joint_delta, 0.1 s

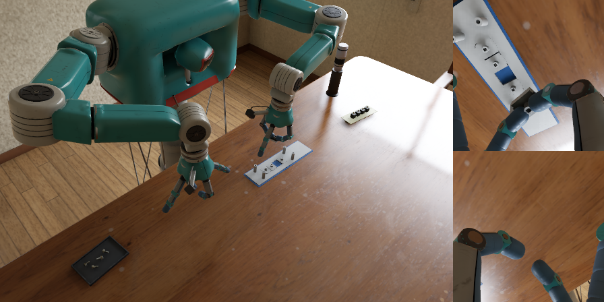R joints 84 68 -83 113 -87 77 65, 432 -260 119, 0 0 -100, -100 6 0, 14, tips 0 -14 111, 93 0 111, 0 14 111, -96 0 108. L joints 83 34 -78 100 -91 84 -86, 407 69 82, -7 0 -100, -97 -21 7, 6, tips 0 10 110, 89 0 114, 0 -10 110, -90 0 114. Torso joints 385. Base. Camera 917 -643 816, -52 52 -67, 70 71 1

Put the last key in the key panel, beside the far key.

R500500500500501501500501t500500499i503500497m500499500r500500501 L481459481416485480338498t500499500i500500500m500502499r500500499 B500500500
